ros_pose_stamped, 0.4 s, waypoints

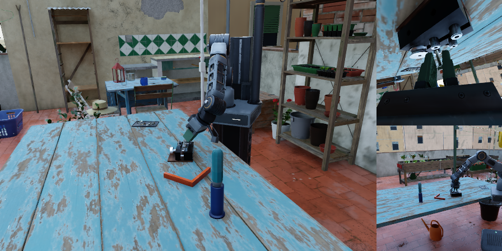R 560 18 854, 4 -62 -79, 99 -9 13, 13. Base. Camera 1533 494 1277, -85 -42 -32, -43 90 -3
pose: {position: {x: 0.5604, y: 0.0179, z: 0.8544}, orientation: {x: 0.713, y: 0.620, z: -0.197, w: 0.262}}
gripper: {position: 0.0133}
base: {forward: 0.0000, left: 0.0000, turn_left: 0.000}

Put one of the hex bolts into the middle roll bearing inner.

pose: {position: {x: 0.5613, y: 0.0206, z: 0.8524}, orientation: {x: 0.715, y: 0.617, z: -0.189, w: 0.267}}
gripper: {position: 0.0071}
